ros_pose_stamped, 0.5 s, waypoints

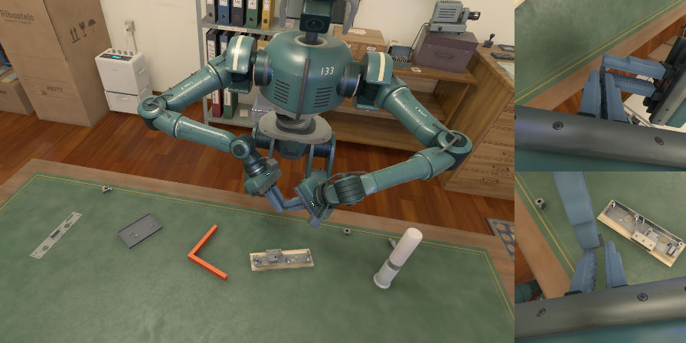R 409 -12 124, 34 63 -70, 90 -43 5, 12. L 411 14 135, -26 -62 -74, -35 -65 67, 5. Base. Camera 999 -20 796, -73 -9 -68, -17 98 6
right_pose: {position: {x: 0.4088, y: -0.0117, z: 0.1239}, orientation: {x: -0.773, y: -0.501, z: -0.339, w: 0.188}}
right_gripper: {position: 0.0123}
left_pose: {position: {x: 0.4113, y: 0.0137, z: 0.1345}, orientation: {x: 0.907, y: -0.215, z: -0.062, w: 0.356}}
left_gripper: {position: 0.0046}
base: {forward: 0.0000, left: 0.0000, turn_left: 0.000}

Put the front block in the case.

right_pose: {position: {x: 0.4084, y: -0.0126, z: 0.1249}, orientation: {x: -0.773, y: -0.501, z: -0.339, w: 0.188}}
right_gripper: {position: 0.0273}
left_pose: {position: {x: 0.4118, y: 0.0145, z: 0.1335}, orientation: {x: 0.907, y: -0.215, z: -0.061, w: 0.356}}
left_gripper: {position: 0.0000}
